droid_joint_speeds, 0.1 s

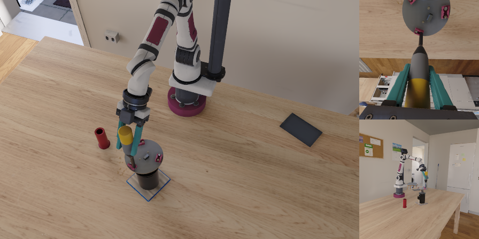R joints 1 7 96 -19 54 -7, 469 -20 336, 49 -6 -87, 11 99 -1, 37. Camera 844 283 1118, -54 -20 -82, -34 94 -1

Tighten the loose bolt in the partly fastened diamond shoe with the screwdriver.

[0.00, 0.00, 0.00, 0.00, 0.00, 0.00, 0.66]
